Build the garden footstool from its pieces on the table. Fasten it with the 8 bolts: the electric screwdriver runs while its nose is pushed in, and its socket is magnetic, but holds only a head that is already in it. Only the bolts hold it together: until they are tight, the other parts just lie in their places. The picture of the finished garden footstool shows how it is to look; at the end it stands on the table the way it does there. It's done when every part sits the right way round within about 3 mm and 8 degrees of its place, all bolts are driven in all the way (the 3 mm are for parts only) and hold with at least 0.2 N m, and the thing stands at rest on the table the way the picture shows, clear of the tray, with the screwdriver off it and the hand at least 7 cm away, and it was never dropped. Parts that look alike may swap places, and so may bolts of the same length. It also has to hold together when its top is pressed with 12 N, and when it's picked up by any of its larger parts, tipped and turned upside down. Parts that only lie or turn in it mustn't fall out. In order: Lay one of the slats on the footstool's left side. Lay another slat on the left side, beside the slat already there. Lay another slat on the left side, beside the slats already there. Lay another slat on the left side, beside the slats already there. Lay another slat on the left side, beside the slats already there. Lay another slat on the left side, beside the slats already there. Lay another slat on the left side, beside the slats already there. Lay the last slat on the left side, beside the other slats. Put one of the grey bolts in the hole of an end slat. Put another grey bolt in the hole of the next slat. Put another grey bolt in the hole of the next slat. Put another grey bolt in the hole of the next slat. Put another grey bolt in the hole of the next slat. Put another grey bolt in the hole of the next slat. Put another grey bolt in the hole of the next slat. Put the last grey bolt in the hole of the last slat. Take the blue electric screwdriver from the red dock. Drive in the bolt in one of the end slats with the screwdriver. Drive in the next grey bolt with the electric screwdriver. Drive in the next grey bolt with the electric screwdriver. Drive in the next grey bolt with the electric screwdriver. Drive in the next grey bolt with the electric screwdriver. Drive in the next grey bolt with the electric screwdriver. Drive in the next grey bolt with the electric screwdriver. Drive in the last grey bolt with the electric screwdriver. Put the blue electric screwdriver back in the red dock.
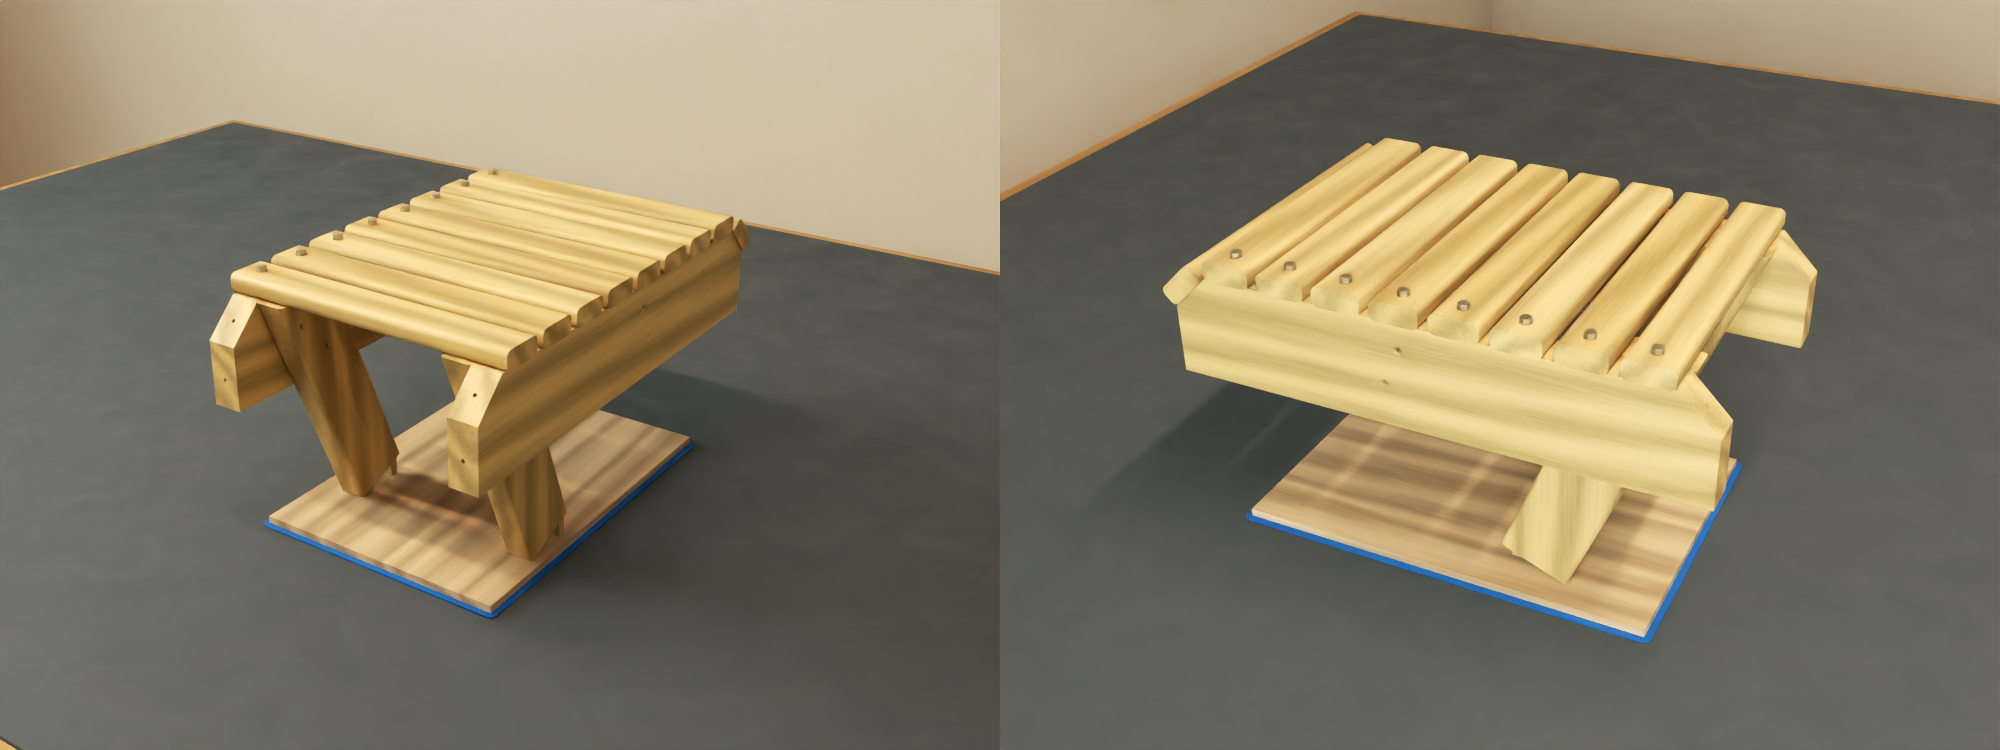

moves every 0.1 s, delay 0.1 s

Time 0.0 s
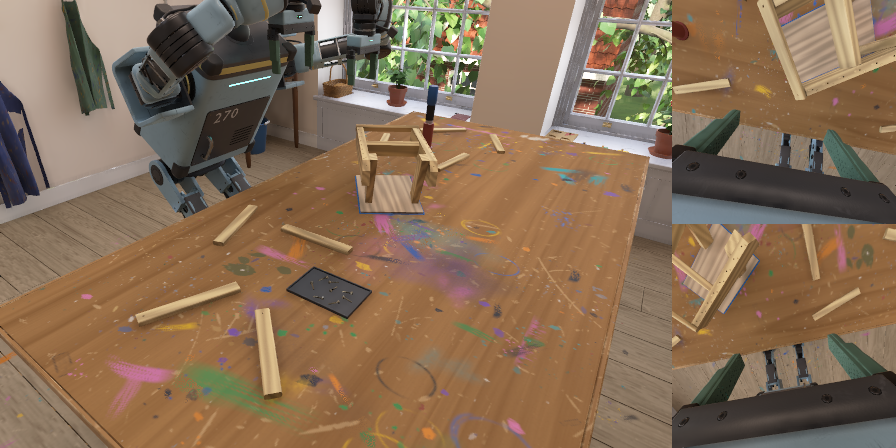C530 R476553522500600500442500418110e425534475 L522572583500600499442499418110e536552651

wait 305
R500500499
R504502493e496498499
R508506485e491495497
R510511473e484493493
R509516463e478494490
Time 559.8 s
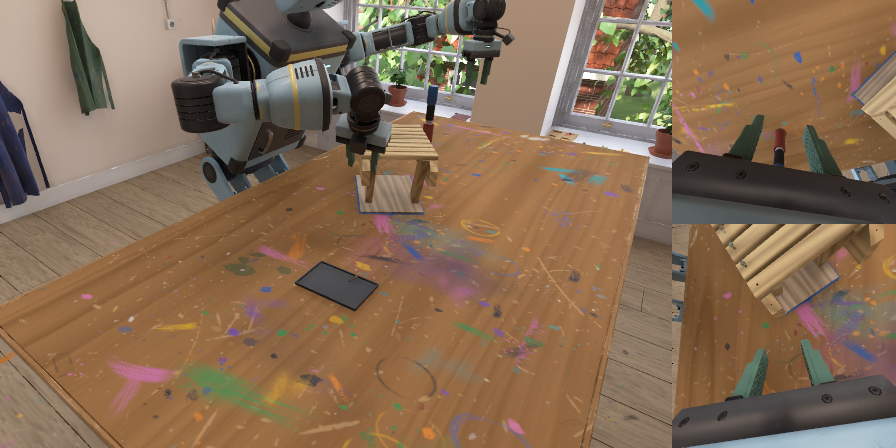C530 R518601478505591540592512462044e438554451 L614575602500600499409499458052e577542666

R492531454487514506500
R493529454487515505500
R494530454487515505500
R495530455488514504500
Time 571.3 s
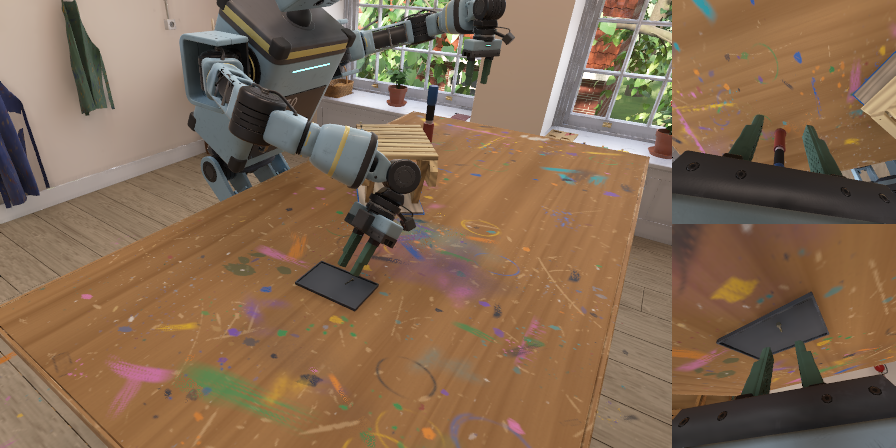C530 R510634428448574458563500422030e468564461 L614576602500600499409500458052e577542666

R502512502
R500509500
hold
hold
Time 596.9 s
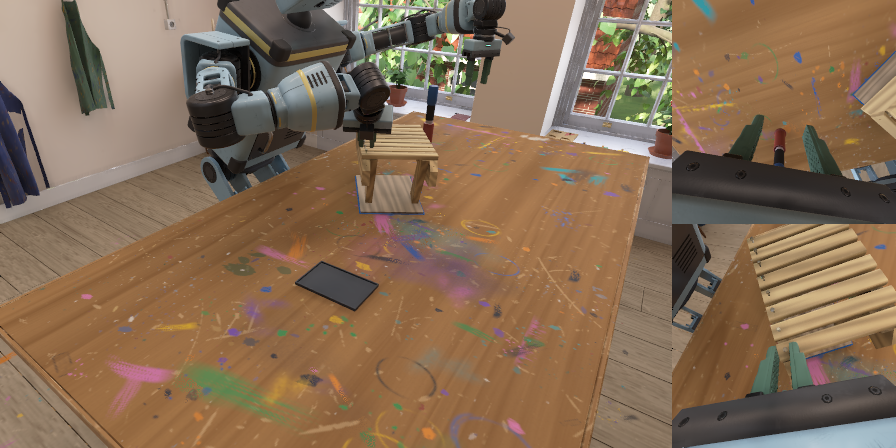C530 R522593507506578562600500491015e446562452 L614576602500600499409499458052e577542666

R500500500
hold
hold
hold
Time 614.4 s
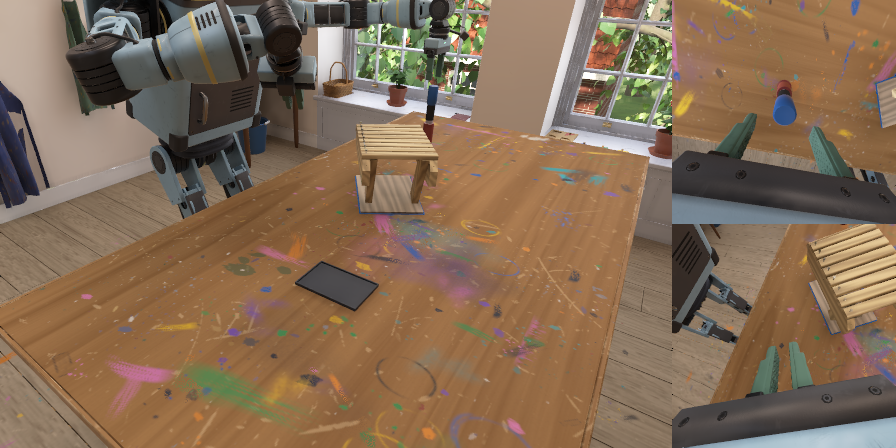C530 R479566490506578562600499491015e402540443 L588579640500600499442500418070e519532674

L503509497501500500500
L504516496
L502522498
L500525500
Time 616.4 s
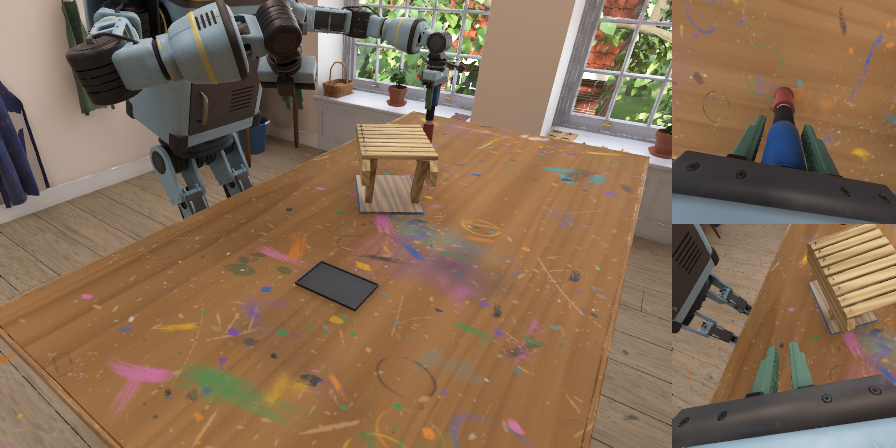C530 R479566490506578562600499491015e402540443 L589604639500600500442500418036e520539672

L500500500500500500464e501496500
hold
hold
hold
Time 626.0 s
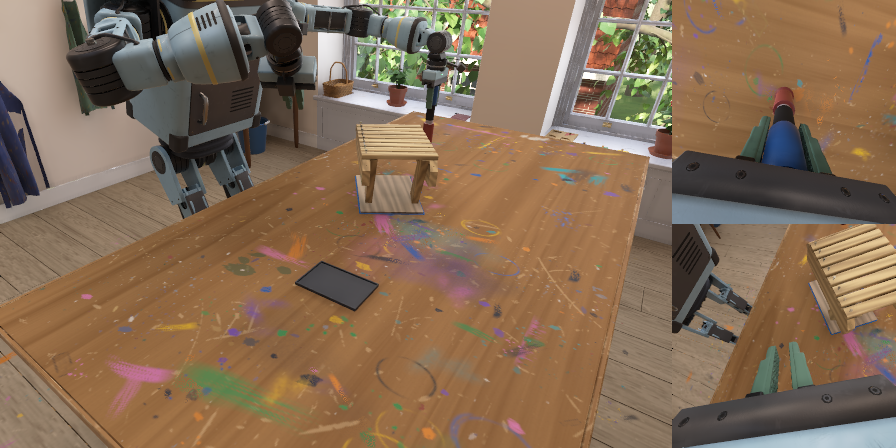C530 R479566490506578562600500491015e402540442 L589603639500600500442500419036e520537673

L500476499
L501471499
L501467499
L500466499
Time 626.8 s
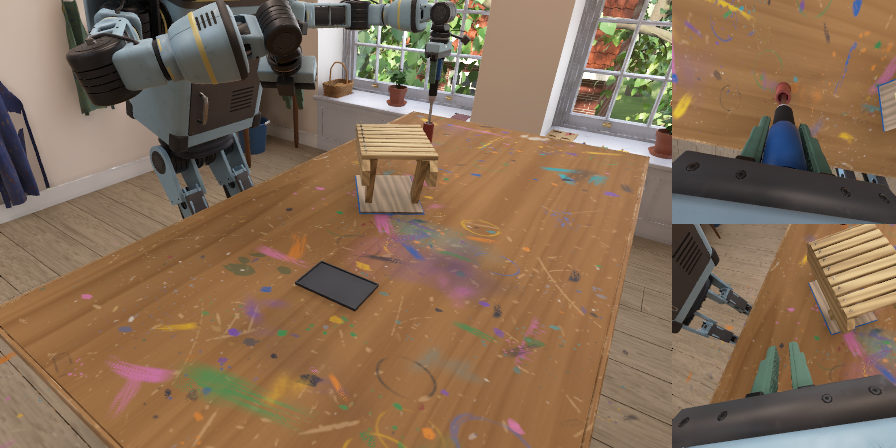C530 R479566490506578562600499491015e402540442 L588580637500600500442500419036e520532673

L477474474500518501500
L472477470500526501500
L470481468500530500500
L470485469500532500500e500495500
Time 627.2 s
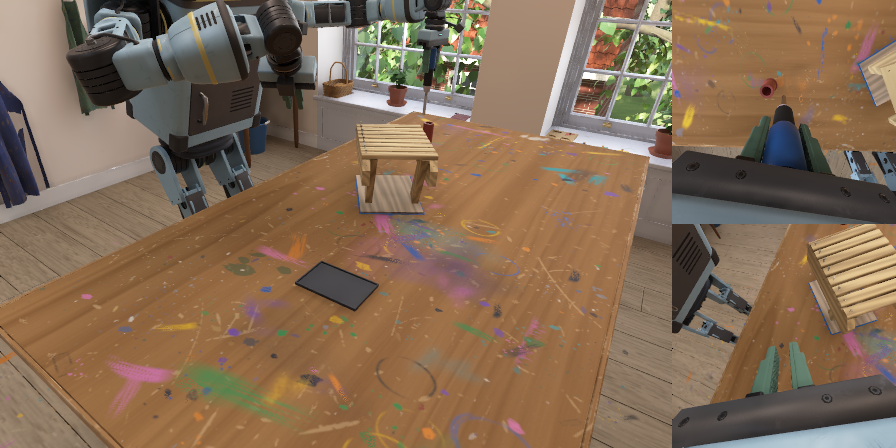C530 R479566490506578562600499491015e402540442 L578570626500600501420501440036e520531674

L471488470499533501500
L471489471499533501500
L472490471500533501500
L474492472500533501500
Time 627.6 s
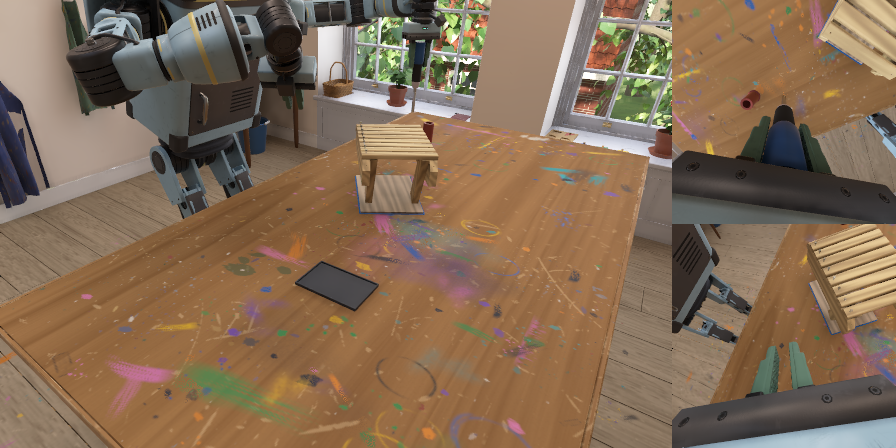C530 R479566490506578562600500491015e402540442 L565565613500600500401500485036e521529672

L474493474500533501500
L474493474499533500500
L474492474499533500500e506495490
L474492473500533500500
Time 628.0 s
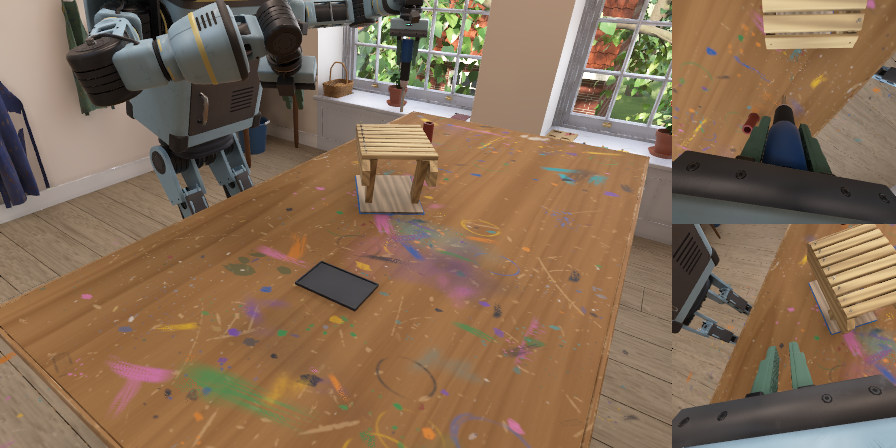C530 R479566490506578562600499491015e402540442 L554562601500600500406500535036e523529668

L474491472500532500500
L473492471500532501500
L473493471500533501500
L472494470499533500500
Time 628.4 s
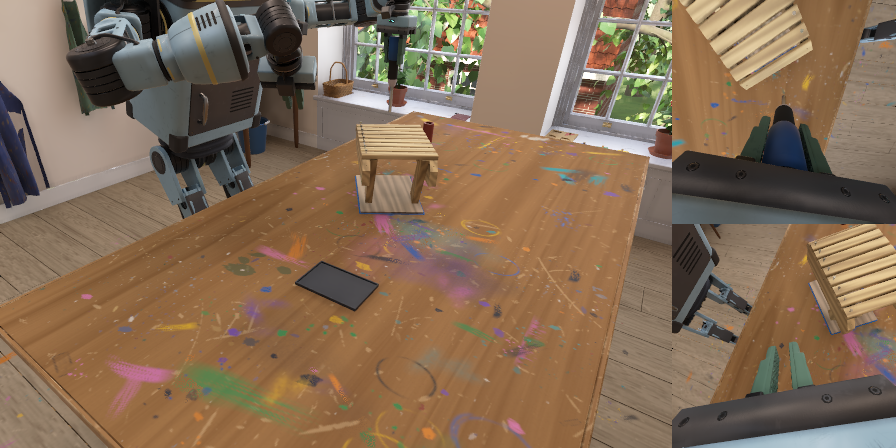C530 R479566490506578562600500491015e402540442 L542559589500600500435500576036e528528659

L470494469499532500500e510494474
L469493467500532500500e509487472
L470495468500529500500
L473497472499524500500e506492473
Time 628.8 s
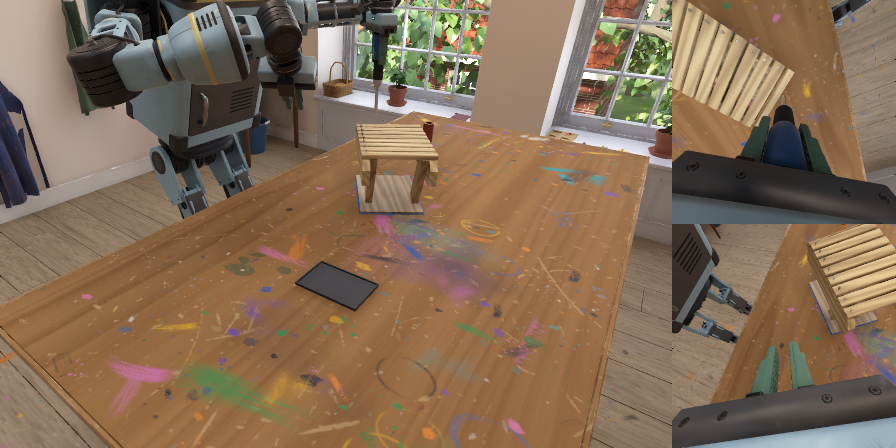C530 R479566490506578562600499491015e402540442 L529556575501600500478500598036e532524647

L478502478500516501500
L485503485500508500500
L492505492
L497502497
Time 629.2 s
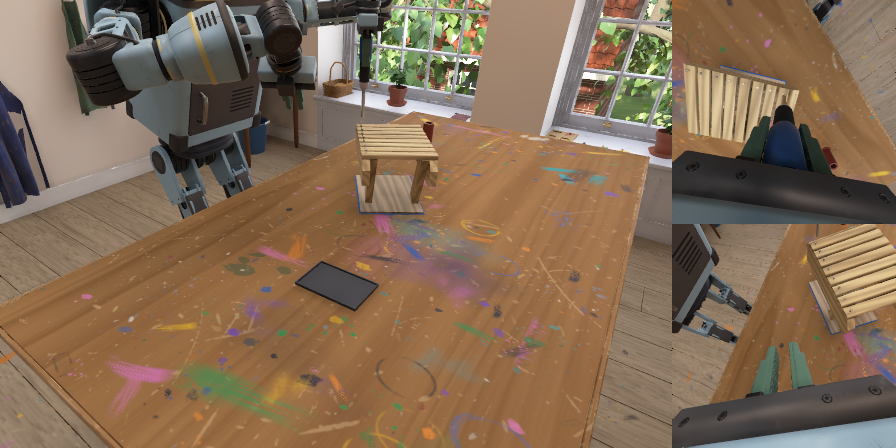C530 R479566490506578562600499491015e402540442 L521558566500600500499500600036e534524639

hold
hold
hold
hold
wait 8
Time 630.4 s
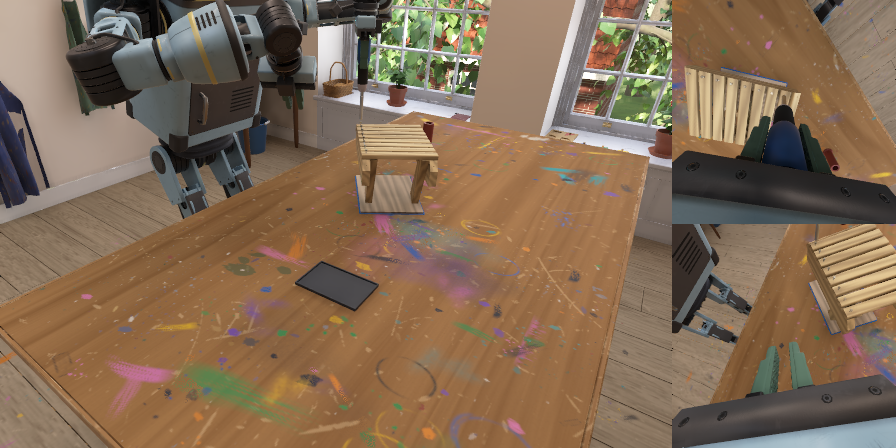C530 R479566490506578562600499491015e402540442 L521558566500600500498500600036e534524639

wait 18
L500500502
L500501502499500501500
L500502501
L499502501
L499502500
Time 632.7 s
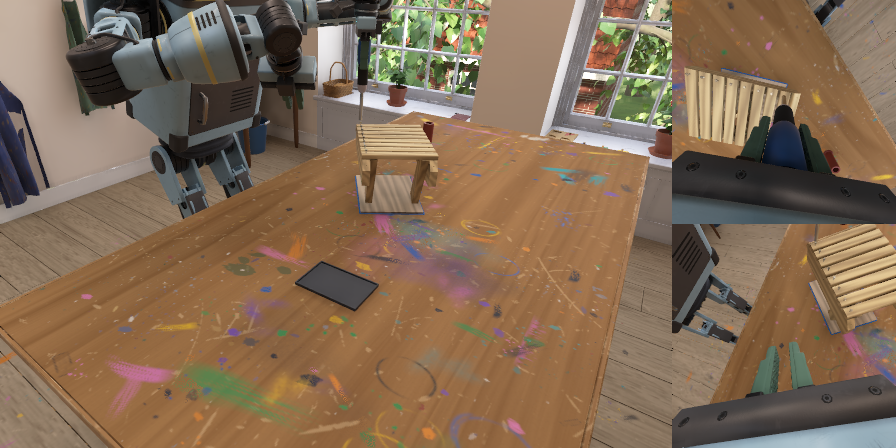C530 R479566490506578562600499491015e402540442 L521559566499600499498501600036e533524640

L500502500
hold
L500501500
L500501500
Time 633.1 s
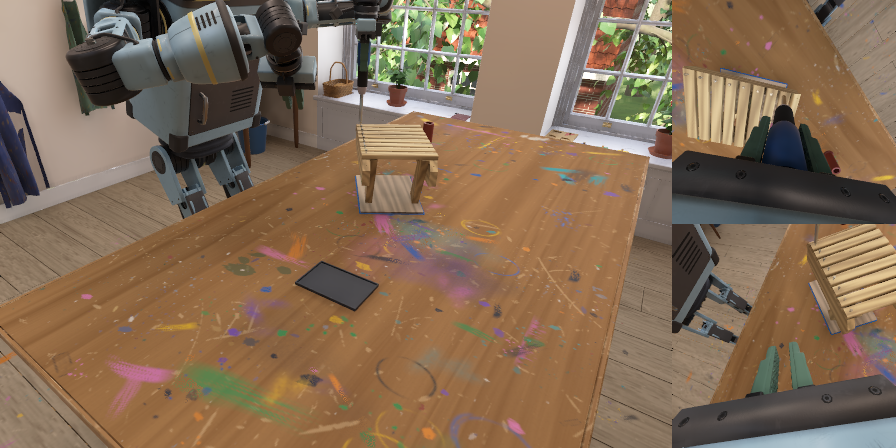C530 R479566490506578562600499491015e402540442 L521560566499600499498501600036e534525640

L500501500
L500499500
hold
hold
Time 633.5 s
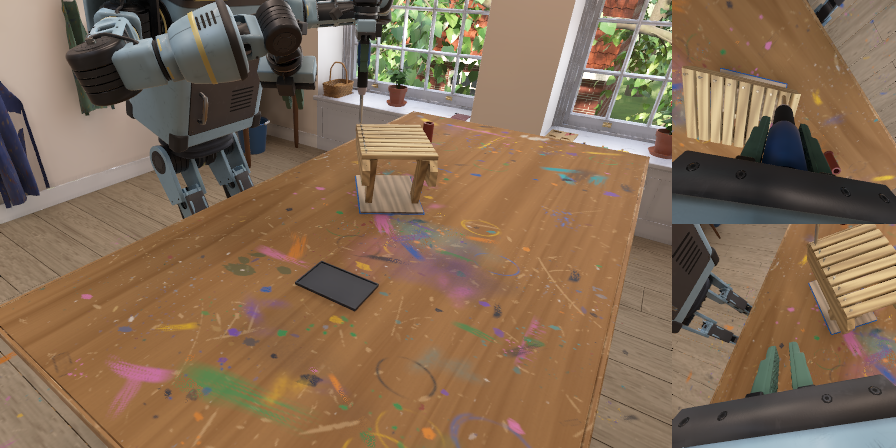C530 R479566490506578562600499491015e402540442 L521560566499600499498501600036e534525640

hold
hold
hold
hold
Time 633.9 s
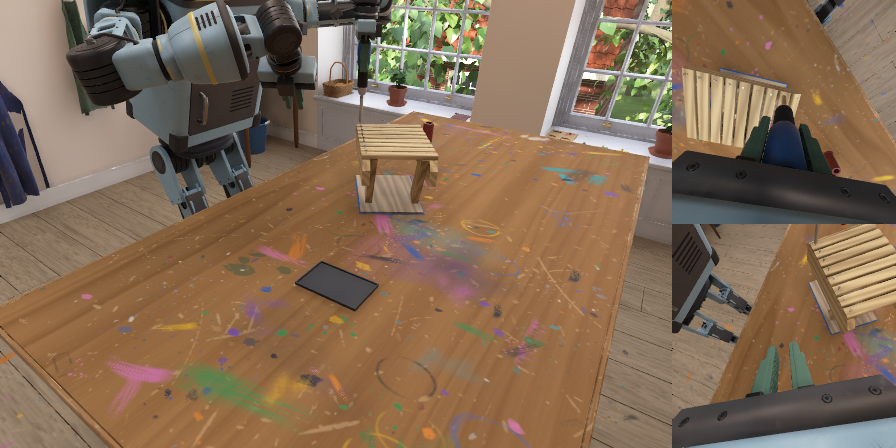C530 R479566490506578562600499491015e402540442 L521560566499600499498501600036e534525640

hold
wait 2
L499497501501500500500
hold
hold
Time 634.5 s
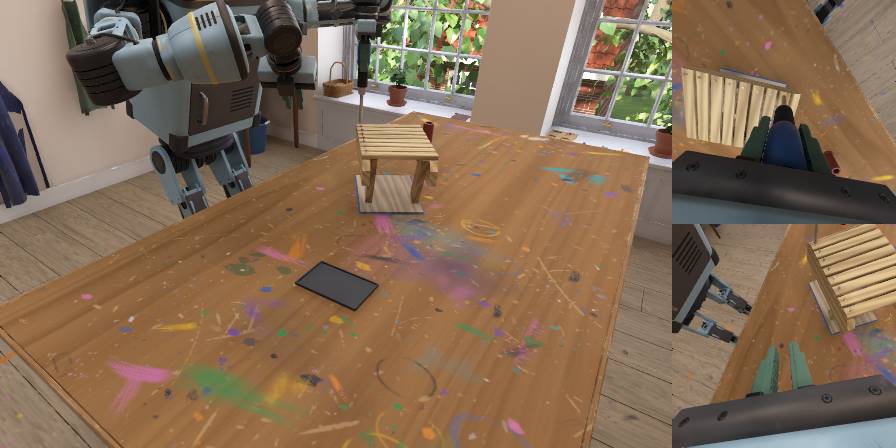C530 R479566490506578562600499491015e402540442 L521560567499600500498500600036e534525640

hold
L500500500
hold
L500500500
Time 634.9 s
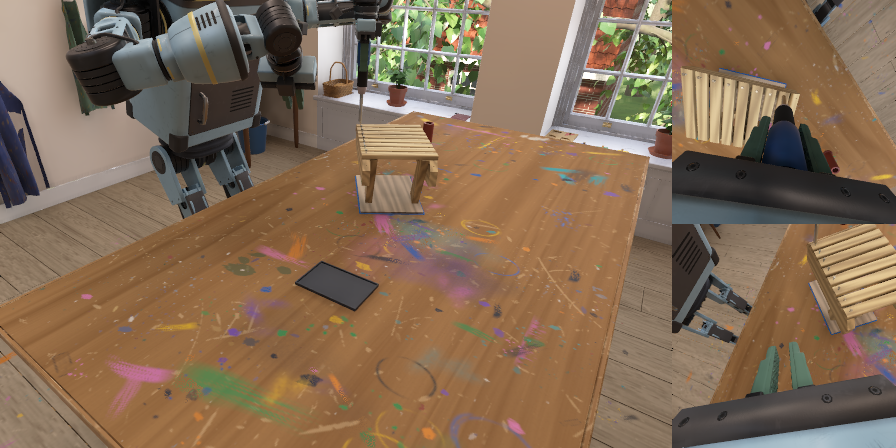C530 R479566490506578562600499491015e402540442 L521560567499600500498500600036e534525640

L500500500
L501501500
hold
L500502500
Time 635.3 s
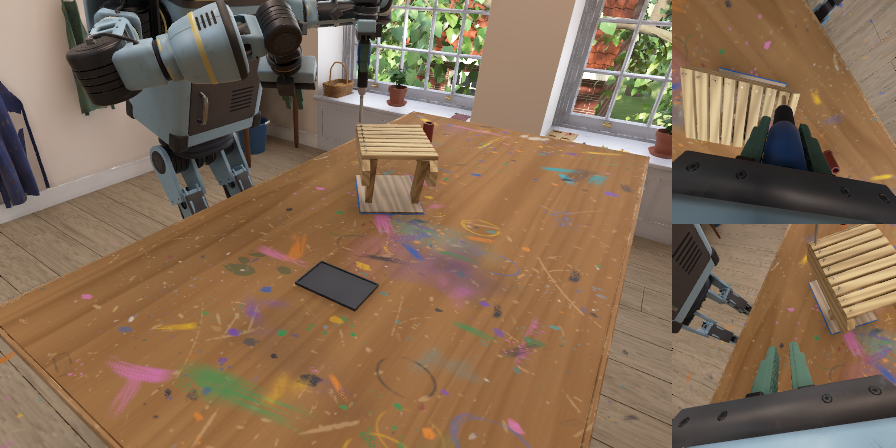C530 R479566490506578562600499491015e402540442 L521560567499600500498500600036e534525640

L500499500
hold
hold
hold
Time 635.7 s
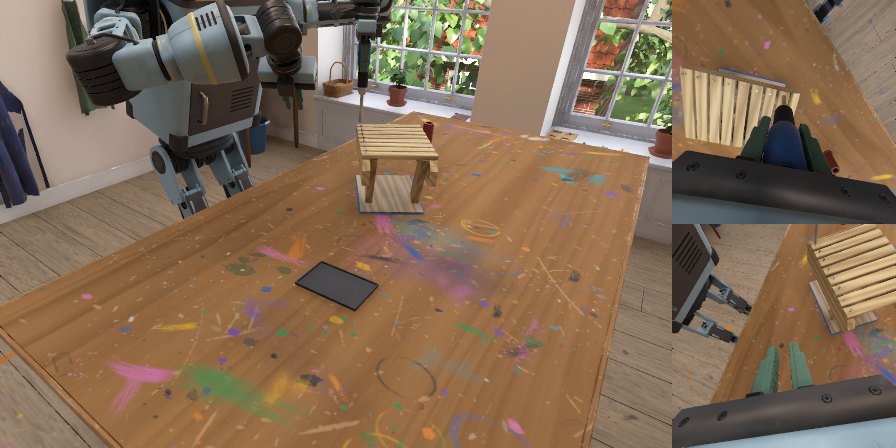C530 R479566490506578562600500491015e402540442 L521560567499600500498500600036e534525640

hold
hold
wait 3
L499498500
L498497500
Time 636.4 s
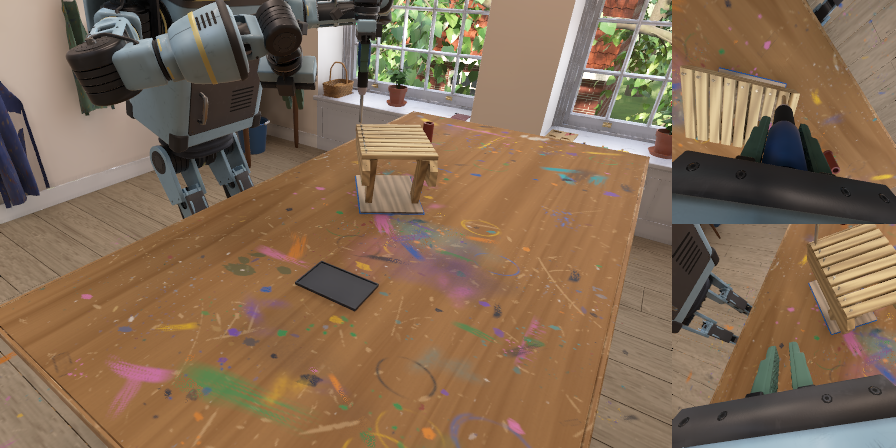C530 R479566490506578562600499491015e402540442 L521560567499600500498500600036e534525640

hold
L500499500
L501500499
hold
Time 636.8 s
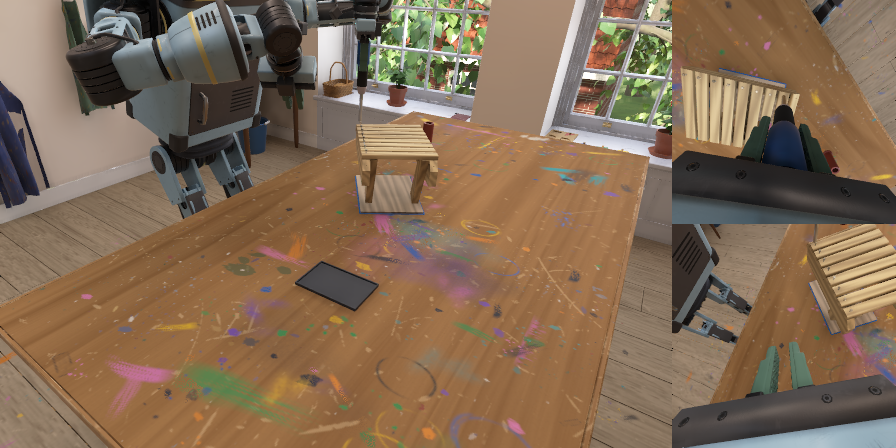C530 R479566490506578562600499491015e402540442 L521560567499600500498500600036e534525640

L500500500
L500500500
L500500500
L500501500
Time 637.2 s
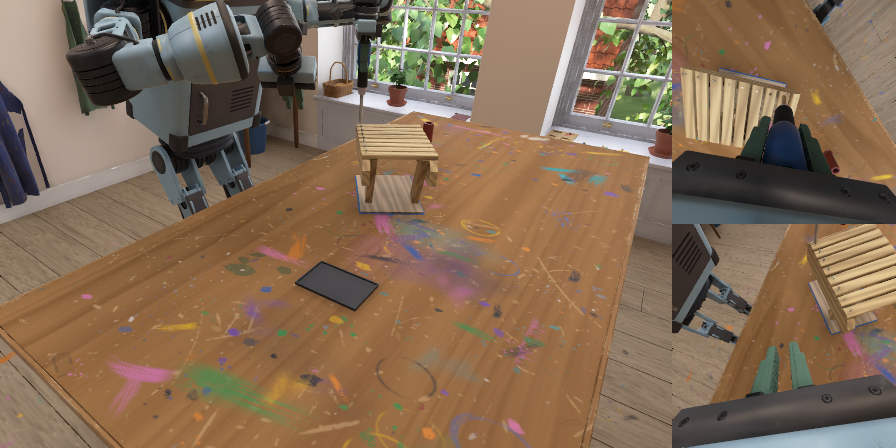C530 R479566490506578562600499491015e402540442 L521560566499600500498500600036e534525640

hold
L500499500
hold
hold
hold
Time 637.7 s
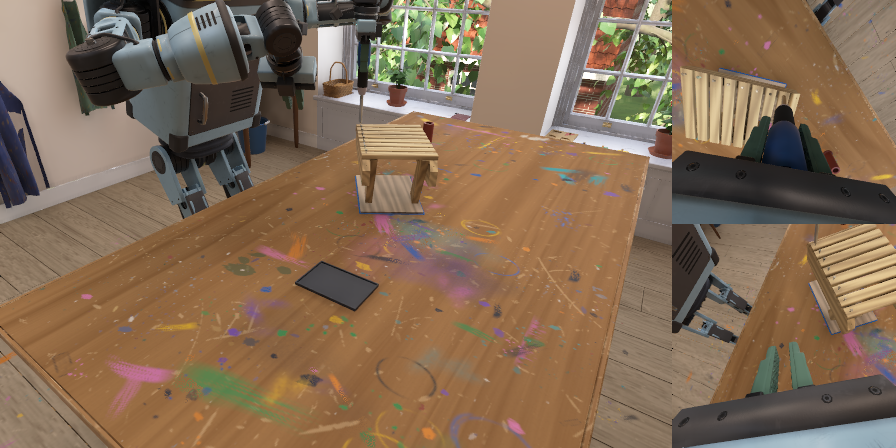C530 R479566490506578562600500491015e402540442 L521560566499600500498500600036e534525640

hold
hold
hold
hold
hold
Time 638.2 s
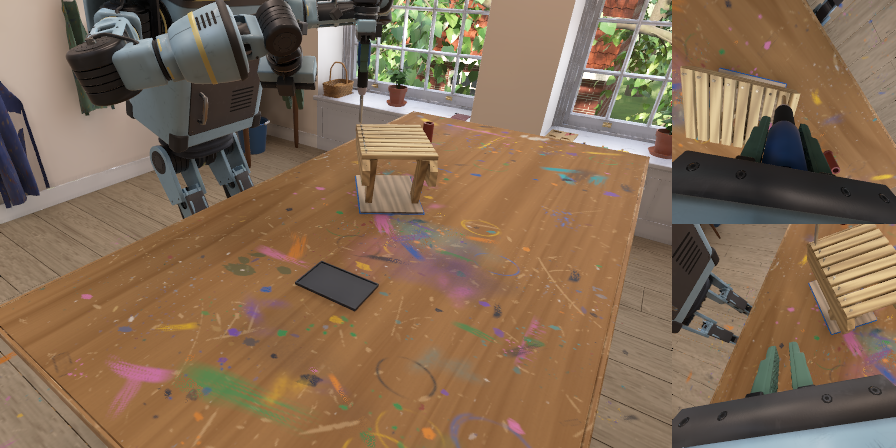C530 R479566490506578562600499491015e402540442 L521560566499600500498500600036e534525640

L500500500
L500502500
L500503500
L500504500
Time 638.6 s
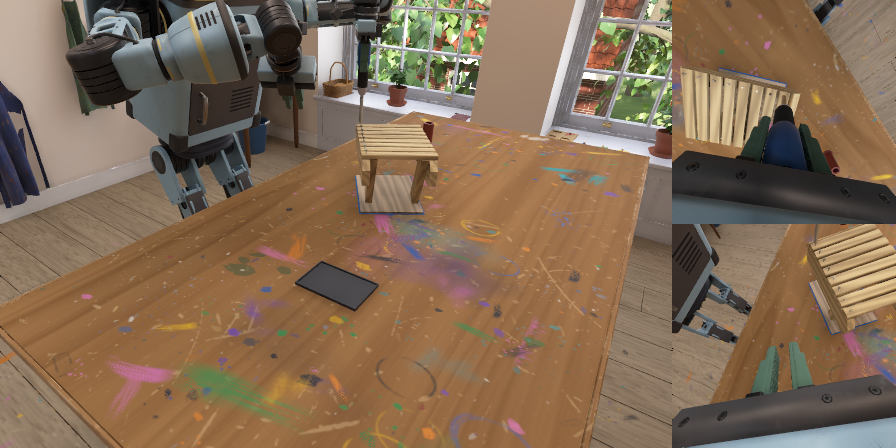C530 R479566490506578562600499491015e402540442 L521561566499600500498500600036e534525640

L500505499
hold
L500504500499500499500
hold
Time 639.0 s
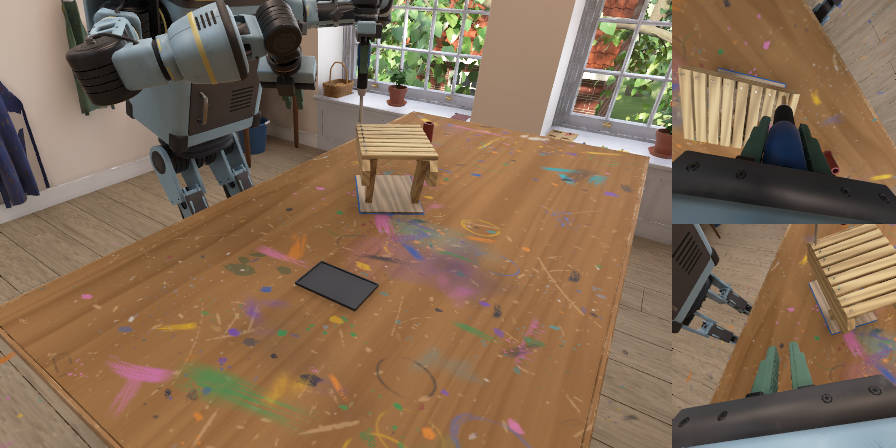C530 R479566490506578562600499491015e402540442 L521561566500600500498500600036e534526640

hold
L500503501
hold
hold
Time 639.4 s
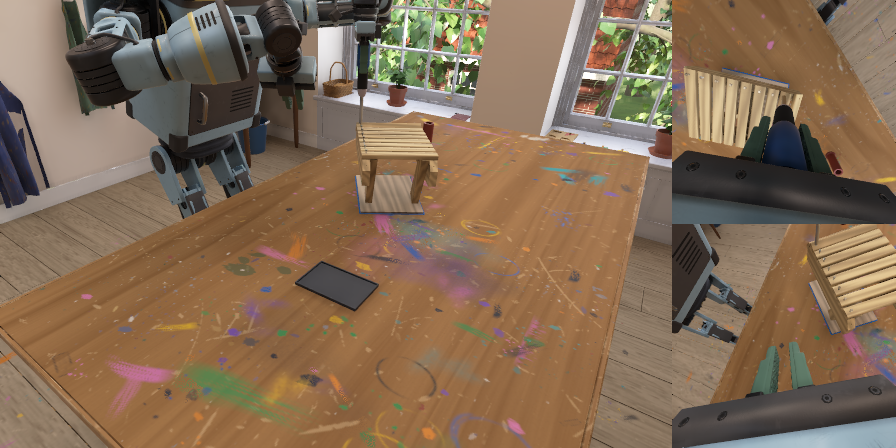C530 R479566490506578562600499491015e402540442 L521561566500600498498502600036e534526641

hold
hold
hold
L500501502
